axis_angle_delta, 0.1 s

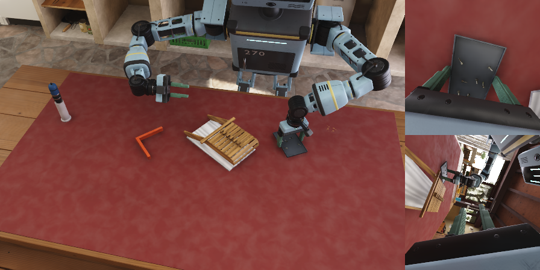R 454 -297 241, 0 100 0, -50 0 86, 30. L 444 161 16, -2 0 -100, 50 -87 -1, 96. Base. Camera 1567 51 1241, -65 -17 -74, -21 98 -3

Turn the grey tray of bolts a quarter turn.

right position: 0.0 0.0 0.0; rotation: -0.48 0.05 0.88 0.1
left position: -0.1 -0.1 -0.1; gripper: 8.0
base: 0.0 0.0 0.0
